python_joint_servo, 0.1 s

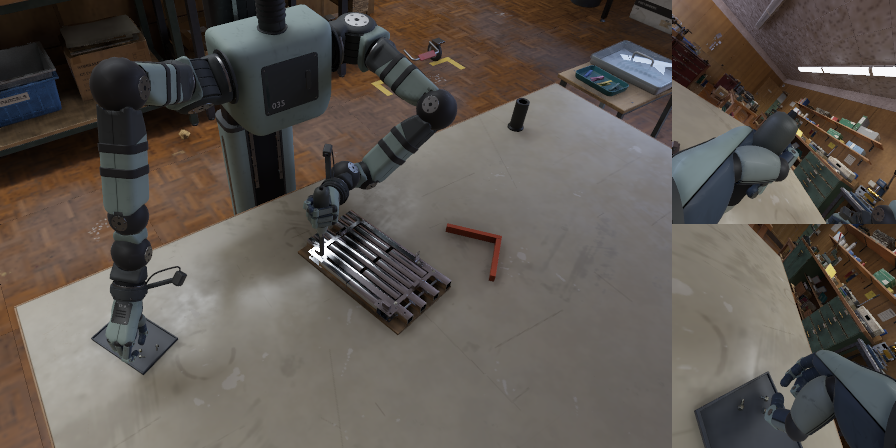R joints 135 33 -27 106 3 17 2, 438 -527 34, 0 0 -100, 72 -69 0, 4, tips 15 27 90, 15 52 92, 5 36 62, -9 34 55. L joints 83 10 44 110 -71 34 -34, 423 -151 190, 0 -99 12, -100 -1 -10, 0, tips 31 -55 85, 16 -28 62, 5 -27 61, -7 -24 57. Torso joints 654. Base. Camera 1101 -506 939, -59 38 -71, 54 84 1
right.servo_j([2.355, 0.570, -0.471, 1.858, 0.047, 0.298, 0.040])
right.gripper.move(0.004)
right.move_thumb(0.015, 0.027, 0.090)
right.move_index(0.015, 0.052, 0.092)
right.move_middle(0.005, 0.036, 0.062)
right.move_ring(-0.009, 0.034, 0.055)
left.servo_j([1.455, 0.172, 0.767, 1.927, -1.244, 0.597, -0.590])
left.gripper.move(0.000)
left.move_thumb(0.031, -0.055, 0.085)
left.move_index(0.016, -0.028, 0.062)
left.move_middle(0.005, -0.027, 0.061)
left.move_ring(-0.007, -0.024, 0.057)
torso.move(0.654)
base.move(0.000, 0.000, 0.000)

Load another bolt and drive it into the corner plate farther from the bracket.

right.servo_j([2.331, 0.577, -0.459, 1.852, 0.048, 0.315, 0.044])
right.move_middle(0.005, 0.036, 0.063)
left.servo_j([1.459, 0.174, 0.766, 1.931, -1.241, 0.599, -0.591])
left.move_thumb(0.028, -0.061, 0.082)
left.move_index(0.018, -0.036, 0.044)
left.move_middle(0.005, -0.037, 0.047)
left.move_ring(-0.009, -0.036, 0.045)
